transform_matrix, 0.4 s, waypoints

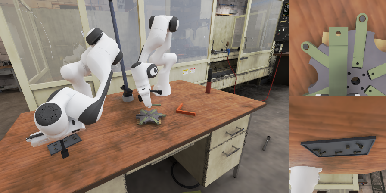R 479 -506 98, -70 -7 -71, 10 -100 0, 24. L 392 8 92, 5 22 -97, 91 -41 -5, 17. Camera 1143 -393 473, -84 42 -35, 47 88 -6
right matrix: 0.705 0.098 -0.702 0.479 0.071 -0.995 -0.068 -0.506 -0.705 -0.003 -0.709 0.098; gripper: 0.024
left matrix: 0.410 0.911 0.046 0.392 0.885 -0.410 0.221 0.008 0.220 -0.050 -0.974 0.092; gripper: 0.017

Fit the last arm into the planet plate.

right matrix: 0.705 0.100 -0.702 0.479 0.073 -0.995 -0.069 -0.506 -0.705 -0.003 -0.709 0.098
left matrix: 0.481 0.874 0.064 0.368 0.842 -0.481 0.246 -0.081 0.246 -0.065 -0.967 0.072; gripper: 0.000
